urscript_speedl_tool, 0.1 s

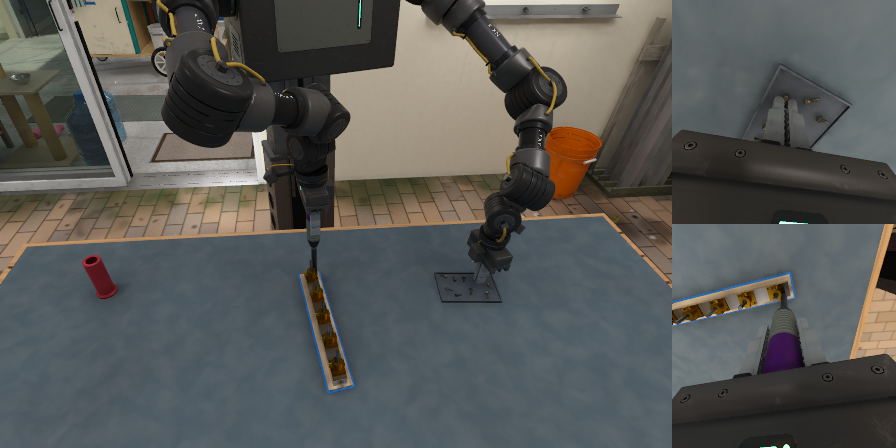R -44 597 717, 0 100 0, -25 0 97, 32. L 373 762 713, 0 100 0, 27 0 -96, 3. Camera 777, 1 64 77, 100 -1 0

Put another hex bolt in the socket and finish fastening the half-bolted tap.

speedl(in_tool([0.001, 0.010, -0.070, 0.00, 0.00, 0.00]), a=5) # right
rq_move(254) # right
speedl(in_tool([0.000, 0.000, -0.080, 0.00, 0.00, 0.00]), a=5) # left
rq_move(255) # left
